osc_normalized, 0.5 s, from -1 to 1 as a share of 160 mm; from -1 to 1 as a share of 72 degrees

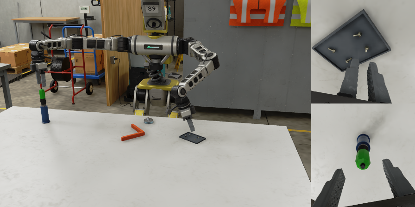R 498 -552 234, 0 -1 -100, 61 79 -1, 60. L 526 294 46, -5 34 -94, -99 -17 0, 15. Base. Camera 2005 431 697, -92 -20 -33, -21 98 -1

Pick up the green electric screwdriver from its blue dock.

[0.003, -0.005, -0.135, 0.000, 0.000, 0.000, 0.12, 0.000, 0.000, 0.000, 0.000, 0.000, 0.000, 0.73, 0.000, 0.000, 0.000]
